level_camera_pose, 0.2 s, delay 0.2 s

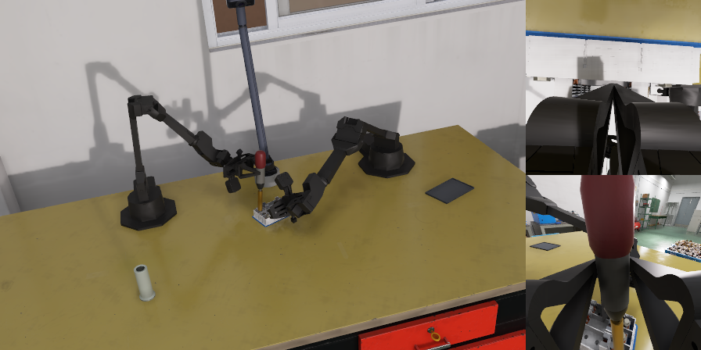R -102 920 1668, 81 5 -58, -57 -11 -81, 31. L -63 1056 1652, -51 45 73, -82 0 -57, 0. Camera 1095, -5 49 87, 99 10 0
R475730667581505442443489419031 L484764663449545573418500443000

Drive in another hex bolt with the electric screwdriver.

R474730667581506442442490419021
